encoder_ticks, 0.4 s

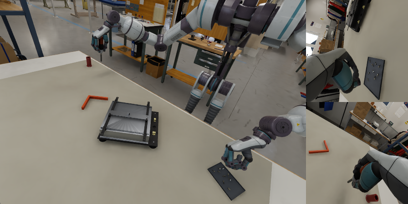R joints -8 44 49 98 53 -79 -15, 401 -798 237, -1 -2 -100, 97 -24 0, 21, tips 22 35 153, 34 76 155, 9 76 154. L joints 31 69 -60 119 15 -34 5, 548 319 89, 49 32 -81, -52 85 2, 0, tips 25 -49 133, 28 -65 135, 9 -55 81. Torso joints 565. Base. Camera 1074 167 652, -68 -42 -60, -61 78 15
1956,2545,2610,3168,2652,1145,1880,21,22,35,153,34,76,155,9,76,154,2406,2838,1366,3399,2215,1666,2100,0,25,-49,133,28,-65,135,9,-55,81,565,0,0,2048

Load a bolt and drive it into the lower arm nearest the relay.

1945,2521,2572,3282,2694,1103,1869,6,26,60,145,30,57,148,9,71,152,2288,2775,1446,3455,1896,1475,2251,0,25,-51,131,29,-63,134,9,-55,81,565,0,0,2048
